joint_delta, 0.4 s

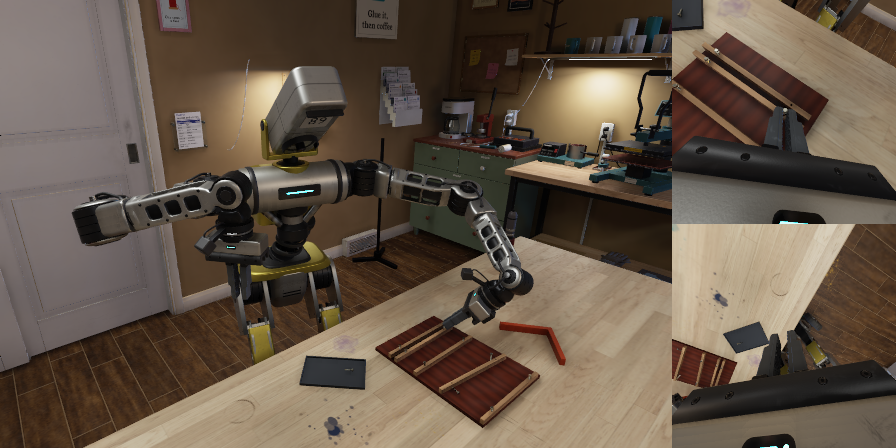R joints 97 55 -77 114 -79 105 96, 386 -223 256, 0 0 -100, -58 -82 0, 11. L joints 81 54 -109 68 -49 89 44, 396 305 44, -47 -49 -74, -65 76 -9, 6. Torso joints 367. Base. Camera 1121 -346 679, -85 38 -36, 41 91 0

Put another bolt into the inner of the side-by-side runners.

L523438477463469570376494 B500500500
